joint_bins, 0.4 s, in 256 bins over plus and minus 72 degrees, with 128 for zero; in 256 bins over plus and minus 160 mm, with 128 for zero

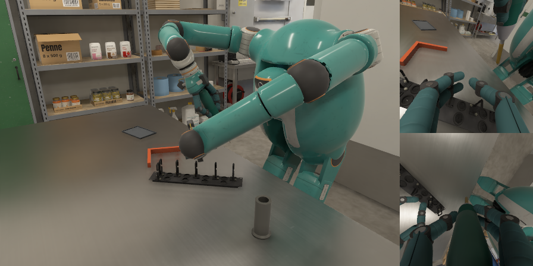R joints 103 54 -83 104 -55 82 44, 354 -71 971, -44 15 -89, -84 -42 34, 26, tips 0 -22 145, 12 20 146, -12 22 146. L joints 93 37 -105 65 -8 69 168, 438 -9 864, -53 -71 -47, -85 48 23, 8, tips 0 13 146, 12 -12 147, -12 -13 147. Torso joints 461. Base. Camera 889 732 1259, -48 -80 -36, -85 52 -2

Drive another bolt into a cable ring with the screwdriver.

144 105 126 129 103 124 127 23 128 128 128 128 128 128 128 127 127 128 128 128 128 128 128 128 18 128 128 128 128 128 128 128 128 128 127 128 128 128
